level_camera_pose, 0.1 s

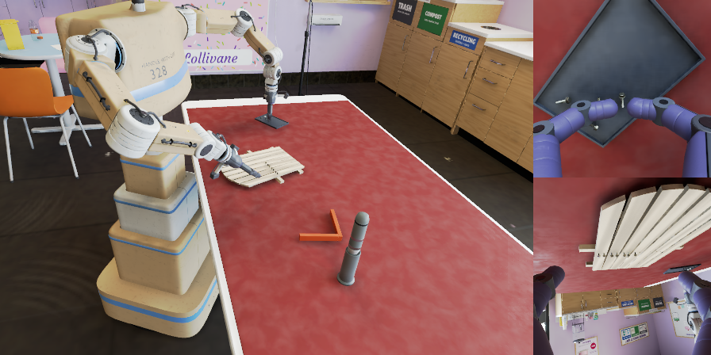R -37 651 1044, 42 65 64, -73 -18 66, 110, tips 0 -64 146, 0 63 147. L 58 738 1632, 0 100 0, 3 0 -100, 7, tips 0 13 130, 0 -11 131. Base. Camera 758, 3 56 83, 100 -6 0
R491663511542565564427482566110t500500500i500500500 L514684658500600500503500400007t500500500i500500500 B500500500

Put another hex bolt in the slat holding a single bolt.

L514687658500600500503500400008
